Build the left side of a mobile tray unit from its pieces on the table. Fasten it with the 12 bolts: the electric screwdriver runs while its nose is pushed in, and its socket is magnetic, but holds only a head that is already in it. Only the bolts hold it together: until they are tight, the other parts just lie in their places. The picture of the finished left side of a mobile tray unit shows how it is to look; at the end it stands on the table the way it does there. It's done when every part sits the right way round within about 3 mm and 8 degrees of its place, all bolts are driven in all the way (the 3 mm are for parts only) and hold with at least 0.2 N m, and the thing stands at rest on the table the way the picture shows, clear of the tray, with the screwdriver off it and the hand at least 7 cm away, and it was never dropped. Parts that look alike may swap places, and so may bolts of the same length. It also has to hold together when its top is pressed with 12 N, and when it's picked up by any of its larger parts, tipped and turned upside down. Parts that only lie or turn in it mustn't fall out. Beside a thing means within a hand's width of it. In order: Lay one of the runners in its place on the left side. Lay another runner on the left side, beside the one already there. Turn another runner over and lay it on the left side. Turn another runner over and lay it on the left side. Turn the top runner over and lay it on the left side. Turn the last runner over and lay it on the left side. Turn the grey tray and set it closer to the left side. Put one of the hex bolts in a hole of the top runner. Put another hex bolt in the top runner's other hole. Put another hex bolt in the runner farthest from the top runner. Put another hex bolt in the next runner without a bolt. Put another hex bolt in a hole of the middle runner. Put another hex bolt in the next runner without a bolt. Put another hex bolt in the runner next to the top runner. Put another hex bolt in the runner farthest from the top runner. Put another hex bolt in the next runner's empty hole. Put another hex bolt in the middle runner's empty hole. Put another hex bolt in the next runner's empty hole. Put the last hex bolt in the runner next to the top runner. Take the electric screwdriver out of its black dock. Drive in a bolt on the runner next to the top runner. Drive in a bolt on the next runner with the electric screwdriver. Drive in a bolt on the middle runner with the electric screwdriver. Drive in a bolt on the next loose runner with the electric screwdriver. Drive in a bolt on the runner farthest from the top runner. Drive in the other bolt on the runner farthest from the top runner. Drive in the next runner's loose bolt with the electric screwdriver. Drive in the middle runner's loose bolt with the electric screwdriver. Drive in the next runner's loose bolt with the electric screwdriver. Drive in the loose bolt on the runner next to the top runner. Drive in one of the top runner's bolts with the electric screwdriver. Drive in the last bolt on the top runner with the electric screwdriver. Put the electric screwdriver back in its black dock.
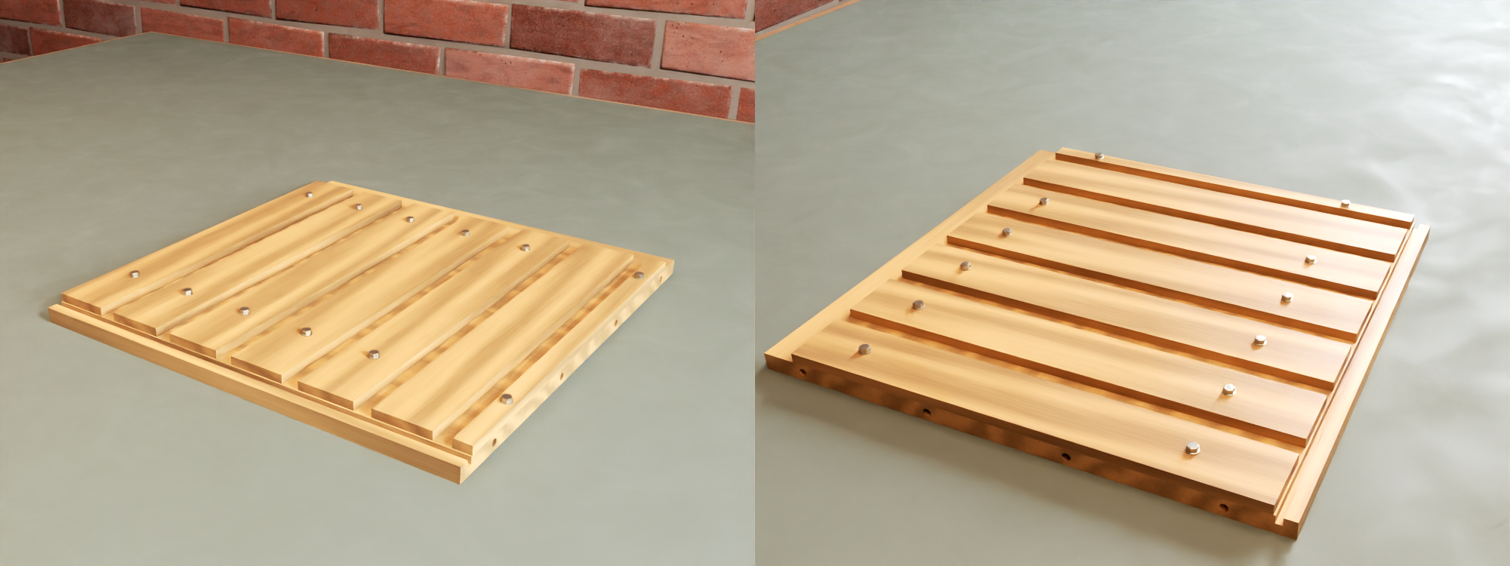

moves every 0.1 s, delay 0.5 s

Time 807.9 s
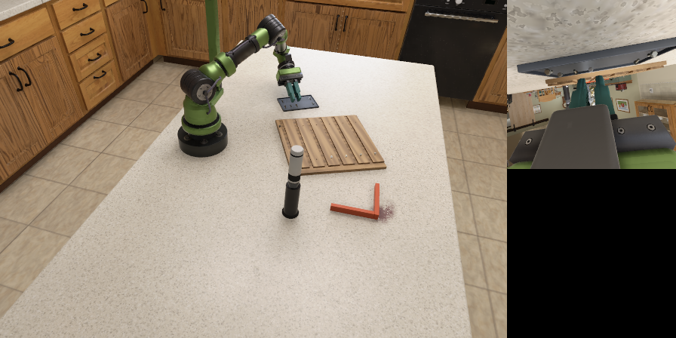C540 R543683565524553419596500528014e514608550

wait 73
R500501500
R501503500
R502505499
R502507498
R502507498
R501506499
hold
R500501500
R500500500500500500486
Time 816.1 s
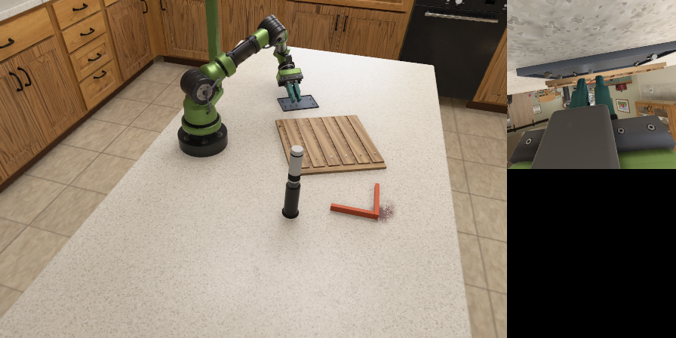C540 R543684565524553419596500528014e515609550

hold
hold
hold
hold
